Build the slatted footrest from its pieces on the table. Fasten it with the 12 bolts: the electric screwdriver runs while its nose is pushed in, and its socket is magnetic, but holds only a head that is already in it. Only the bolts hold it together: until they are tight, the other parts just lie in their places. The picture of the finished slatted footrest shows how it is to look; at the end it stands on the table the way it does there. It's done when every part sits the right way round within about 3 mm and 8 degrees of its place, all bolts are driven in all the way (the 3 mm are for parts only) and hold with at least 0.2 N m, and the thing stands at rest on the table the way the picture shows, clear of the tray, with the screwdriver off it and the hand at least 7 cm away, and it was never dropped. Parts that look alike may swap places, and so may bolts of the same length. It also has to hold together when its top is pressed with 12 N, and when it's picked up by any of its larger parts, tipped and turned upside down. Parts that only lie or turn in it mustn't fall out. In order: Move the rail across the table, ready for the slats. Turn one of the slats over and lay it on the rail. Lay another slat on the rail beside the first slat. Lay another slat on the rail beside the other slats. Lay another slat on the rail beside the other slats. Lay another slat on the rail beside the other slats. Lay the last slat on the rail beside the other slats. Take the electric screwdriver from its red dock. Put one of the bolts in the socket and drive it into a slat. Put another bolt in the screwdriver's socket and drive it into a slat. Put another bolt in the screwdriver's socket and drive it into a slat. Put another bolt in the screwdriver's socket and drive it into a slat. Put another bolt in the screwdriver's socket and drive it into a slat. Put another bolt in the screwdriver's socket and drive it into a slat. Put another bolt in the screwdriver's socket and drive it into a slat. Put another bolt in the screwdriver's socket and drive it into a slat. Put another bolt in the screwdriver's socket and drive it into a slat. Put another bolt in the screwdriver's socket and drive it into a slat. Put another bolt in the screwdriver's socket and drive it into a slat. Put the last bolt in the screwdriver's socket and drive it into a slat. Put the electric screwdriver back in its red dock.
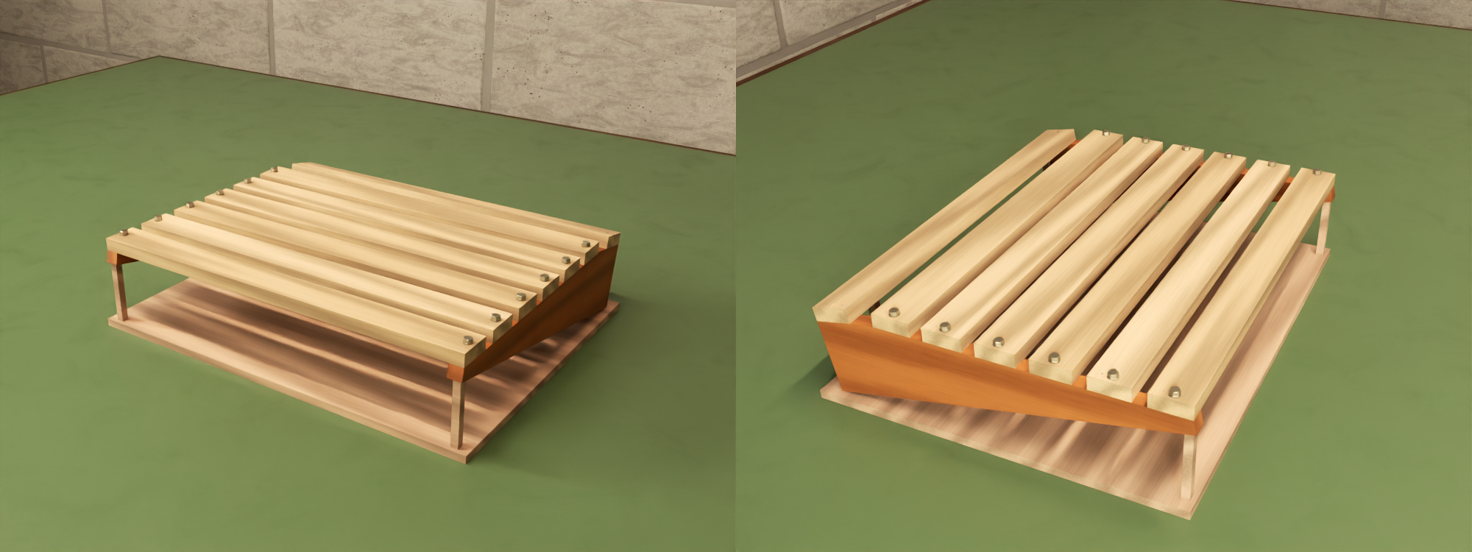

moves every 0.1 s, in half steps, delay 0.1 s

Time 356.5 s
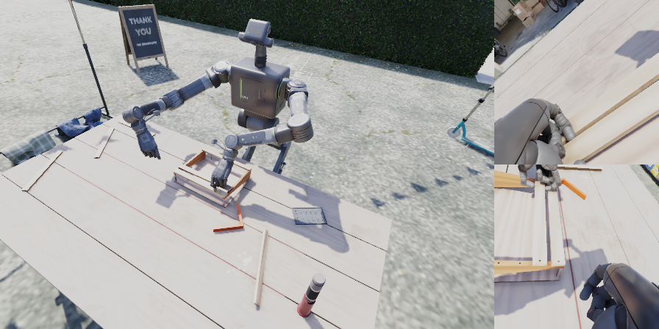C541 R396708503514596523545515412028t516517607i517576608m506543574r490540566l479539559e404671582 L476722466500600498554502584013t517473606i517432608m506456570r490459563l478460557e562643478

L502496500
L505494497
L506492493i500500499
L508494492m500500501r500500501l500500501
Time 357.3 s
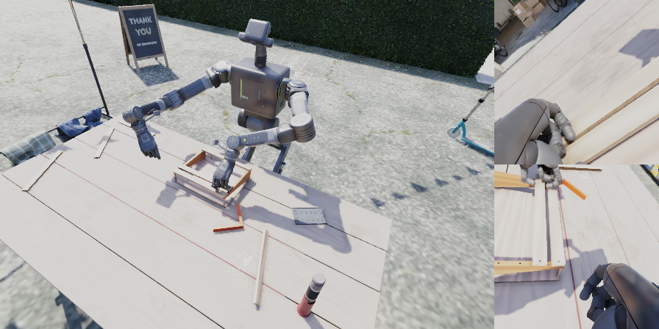C541 R396708503514596523545515412028t516517607i517576608m506543574r490540566l479539559e404671582 L478721464500600498554502584016t518474606i517431607m506456573r490459565l478460558e564642477

L508496494
L508496494
L510498494t499500500
L510500492
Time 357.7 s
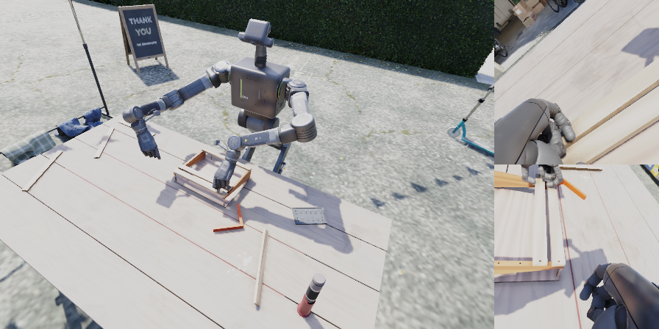C541 R396708503514596523545515412028t516517607i517576608m506543574r490540566l479539559e404671582 L479721463500600498554502584016t518475606i517431607m506456574r490459566l479460559e565642477

L510500494
L504500499
L499498506
L495498511
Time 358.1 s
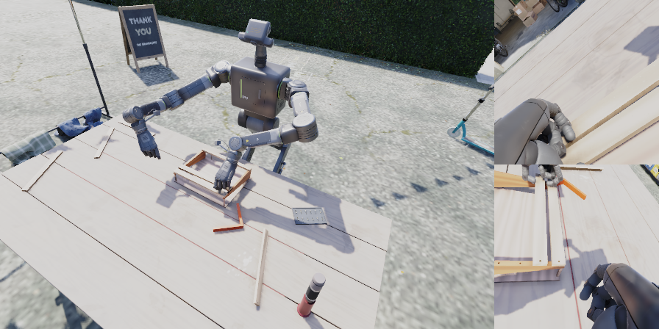C541 R396708503514596523545515412028t516517607i517576608m506543574r490540566l479539559e404671582 L480721462500600498554502584016t517475606i517431607m506456574r490459566l479460559e567642477

L495498513
L495500511
L496498509
L494498509
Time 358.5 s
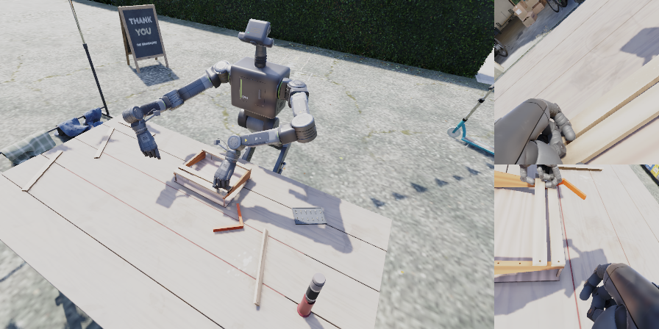C541 R396708503514596523545515412028t516517607i517576608m506543574r490540566l479539559e404671582 L478721464500600498554502584016t517475606i517431607m506456574r490459566l479460559e566643477

L494498507
L494498507
L496498507
L496498509
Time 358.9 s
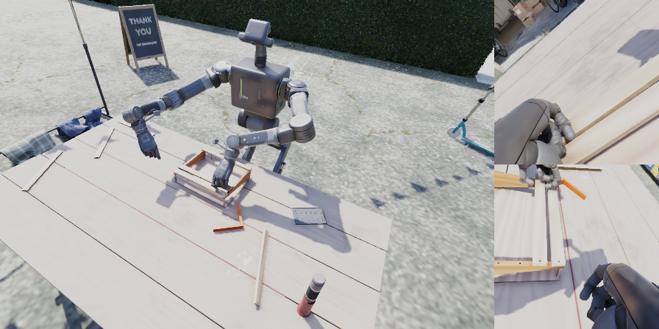C541 R396708503514596523545515412028t516517607i517576608m506543574r490540566l479539559e404671582 L477721465500600498554502584016t517475606i517431607m506456574r490459566l479460559e564643477

L496498509
L497498505
hold
hold
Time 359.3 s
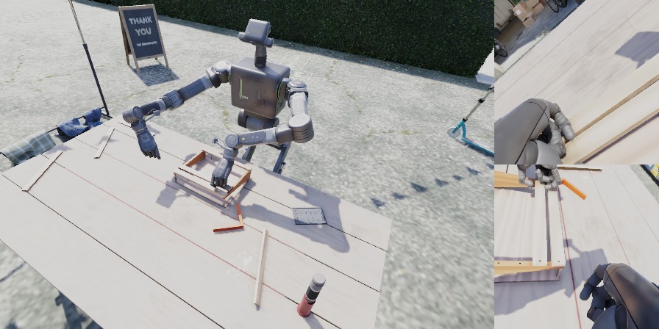C541 R396708503514596523545515412028t516517607i517576608m506543574r490540566l479539559e404671582 L476721466500600498554502584016t517475606i517431608m506456574r490459566l479460559e563643477

Li499501501
hold
hold
Li500501500
hold
Lt500502500i500499500
Lt500504500i500497500
Li499496500
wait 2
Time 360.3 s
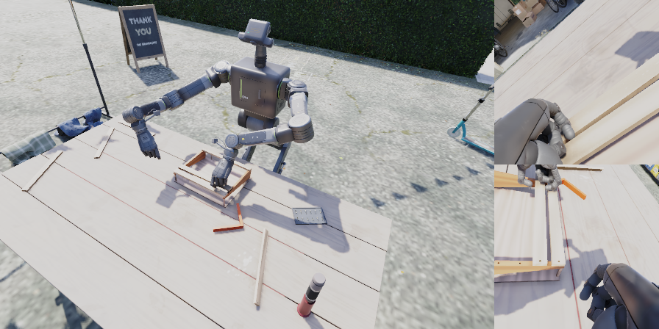C541 R396708503514596523545515412028t516517607i517576608m506543574r490540566l479539559e404671582 L476721466500600498554502584021t517478606i517428608m506456574r490459566l479460559e563643477

L501496502i500500499
L501492502e494490500
L502482500
L504472499
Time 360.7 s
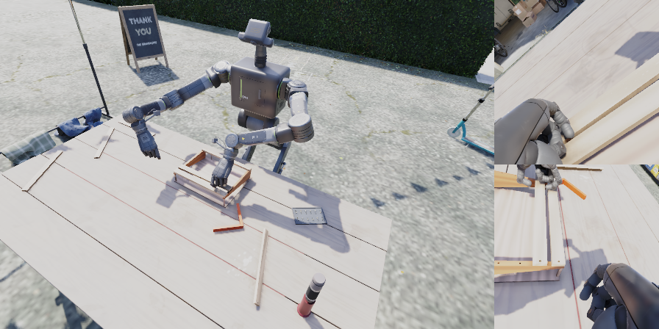C541 R396708503514596523545515412028t516517607i517576608m506543574r490540566l479539559e404671582 L476720466500600498554502584022t517479606i517427607m506456574r490459566l479460559e563642477

L516464494502504499500
L532460487507510498500
L551464476513516499500
L570472466517520498500
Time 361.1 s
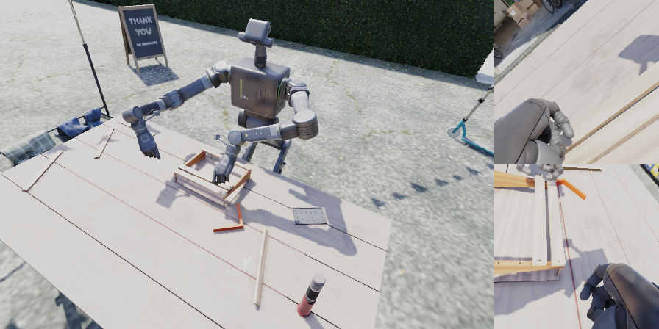C541 R396708503514596523545515412028t516517607i517576608m506543574r490540566l479539559e404671582 L480714465501600501558499582022t517479606i517427607m506456574r490459566l479460559e567638477

L584480459519526497500e590478510
L589484456519528497500
L594484454521528497500
L594486454521530497500
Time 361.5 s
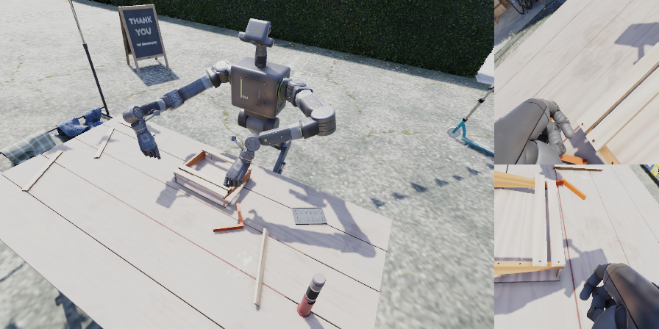C541 R396708503514596523545515412028t516517607i517576608m506543574r490540566l479539559e404671582 L496710457504599513571488570022t517479606i517427607m506456574r490459566l479460559e584634479

L587486458519528497500
L574488467517524498500
L553490478513518499500
L534492486507512498500
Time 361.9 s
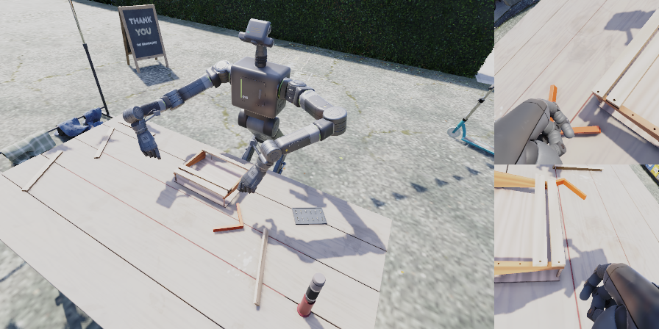C541 R396708503514596523545515412028t516517607i517576608m506543574r490540566l479539559e404671582 L512708450509596525581478554022t517479606i517427607m506456574r490459566l479460559e597636483

L517496496502508499500
hold
L501498502
hold
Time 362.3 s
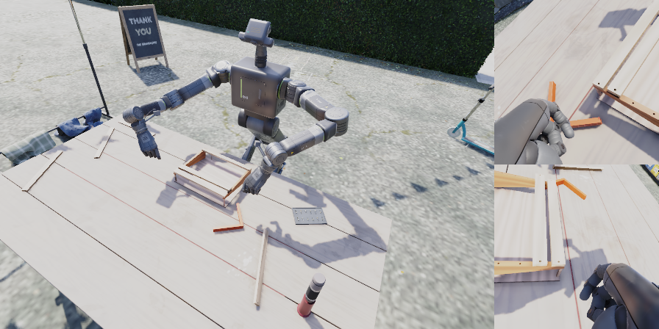C541 R396708503514596523545515412028t516517607i517576608m506543574r490540566l479539559e404671582 L515708448511596526584477550022t517479606i517427607m506456574r490459566l479460559e599637483

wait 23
L497498503500498500500
L488502505498496500500e489492495
L474504512496492501500
L455508522491488502500
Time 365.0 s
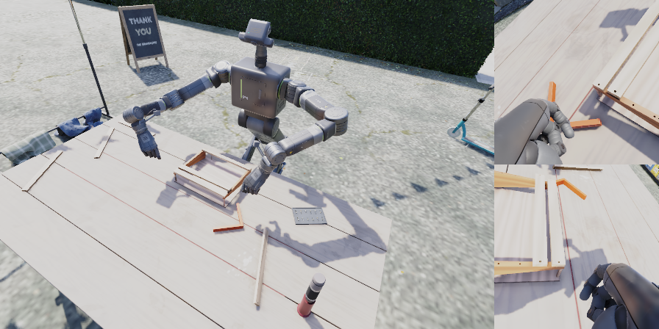C541 R396708503514596524545515412028t516517607i517576608m506543574r490540566l479539559e404672582 L513709449510596526582477552022t517479606i517427607m506456574r490459566l479460559e597636483

L438508532487484501500
L427512537485480502500
L418512539483478504500
L415514543483476504500
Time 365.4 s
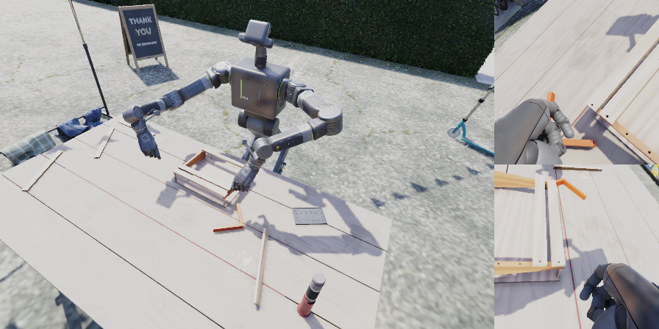C541 R396708503514596523545515412028t516517607i517576608m506543574r490540566l479539559e404671582 L499711455506598517575484564022t517479606i517427607m506456574r490459566l479460559e589634480

L413512544483474504500e415498485
L416512541483474504500
L416512539483476504500
L422516538483478502500
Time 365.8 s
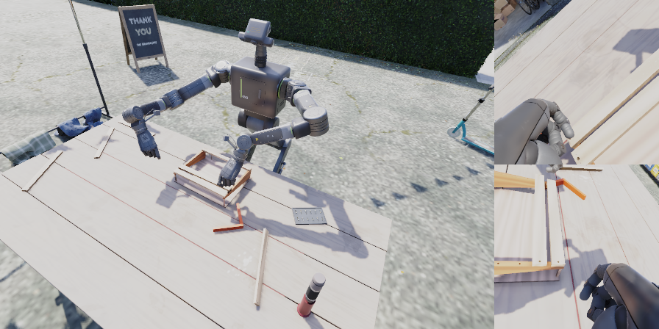C541 R396708503514596523545515412028t516517607i517576608m506543574r490540566l479539559e404670582 L484713461502600507565493576022t517479606i517427607m506456574r490459566l479460559e576634478

L434516533485480502500
L454522526489486503500e435518504
L471524517493492502500
L487524509
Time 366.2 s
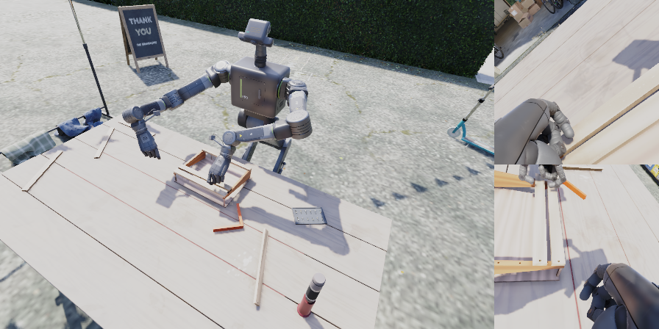C541 R396708503514596523545515412028t516517607i517576608m506543574r490540566l479539559e404670582 L471718467500600498555501583022t517479606i517427607m506456574r490459566l479460559e558639478

L499522504498498500500
L504518501
L504510499
hold
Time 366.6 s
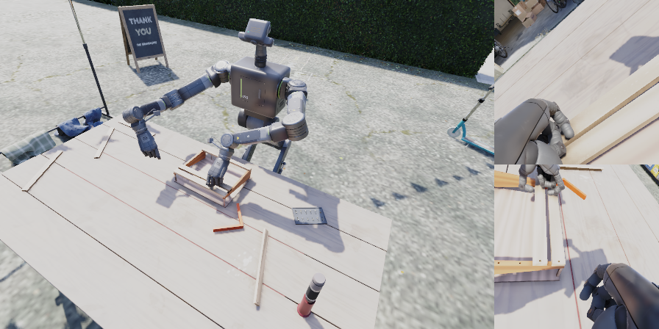C541 R396708503514596523545515412028t516517607i517576608m506543574r490540566l479539559e404670582 L471722467501600497554502584022t517479606i517428607m506456574r490459566l479460559e556642478

Li500500501
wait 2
Lt500499500
Lt500498500
Lt500499500i500500501m500500499
Lm500500498r500500499l500500499
hold
Li500501500r500500498
Lm500500499r500500499l500500499
